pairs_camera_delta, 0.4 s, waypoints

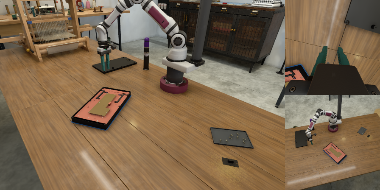R -238 -176 1186, -1 86 50, 64 -38 67, 26. Camera 538, 1 -86 -52

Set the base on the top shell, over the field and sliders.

position x=+13 y=-48 z=+76 rotation rx=+0.8 ry=-20.9 rz=-12.5
